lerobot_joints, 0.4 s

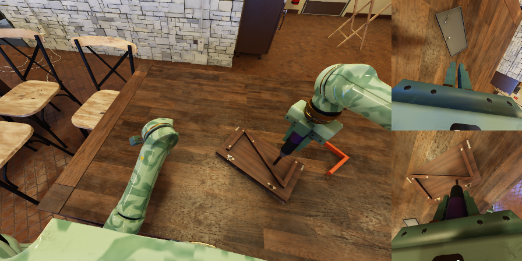R joints 70 49 -67 110 117 -121 -36, 444 -234 983, 0 0 -100, -71 -70 0, 33. L joints 8 -5 -17 118 12 -109 -39, 465 177 891, 56 18 -81, 82 6 58, 7. Torso joints 366. Base. Camera 130 12 1394, 60 10 -79, 16 -99 0
{"right_j1.pos": 70.2, "right_j2.pos": 48.9, "right_j3.pos": -67.4, "right_j4.pos": 110.2, "right_j5.pos": 117.0, "right_j6.pos": -121.3, "right_j7.pos": -36.0, "right_grip.pos": 30, "left_j1.pos": 7.9, "left_j2.pos": -4.5, "left_j3.pos": -16.8, "left_j4.pos": 117.6, "left_j5.pos": 11.8, "left_j6.pos": -108.7, "left_j7.pos": -38.7, "left_grip.pos": 7, "t1.pos": 365.5, "forward.pos": 0.0, "left.pos": 0.0, "turn_left.pos": 0.0}

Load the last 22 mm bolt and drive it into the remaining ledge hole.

{"right_j1.pos": 70.5, "right_j2.pos": 48.9, "right_j3.pos": -67.5, "right_j4.pos": 110.3, "right_j5.pos": 117.3, "right_j6.pos": -121.5, "right_j7.pos": -35.8, "right_grip.pos": 21, "left_j1.pos": 10.2, "left_j2.pos": -5.5, "left_j3.pos": -12.7, "left_j4.pos": 113.5, "left_j5.pos": 12.5, "left_j6.pos": -112.6, "left_j7.pos": -9.1, "left_grip.pos": 8, "t1.pos": 364.9, "forward.pos": 0.0, "left.pos": 0.1, "turn_left.pos": 0.0}
